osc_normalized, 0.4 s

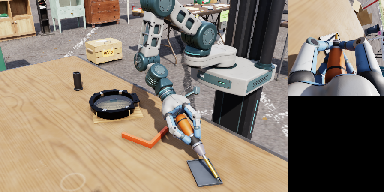R 540 228 845, 15 83 -54, 98 -7 17, 27, tips 0 -23 156, 25 0 156, 0 23 157, -22 0 157. Base. Camera 1129 654 1354, -59 -67 -45, -75 66 0

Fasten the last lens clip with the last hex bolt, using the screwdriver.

[0.005, 0.031, -0.008, 0.000, 0.000, 0.000, 0.85, 0.000, 0.000, 0.000, 0.000, 0.000, 0.000, 0.000, 0.000, 0.000, 0.000, 0.000, 0.000, 0.000, 0.000, 0.000]
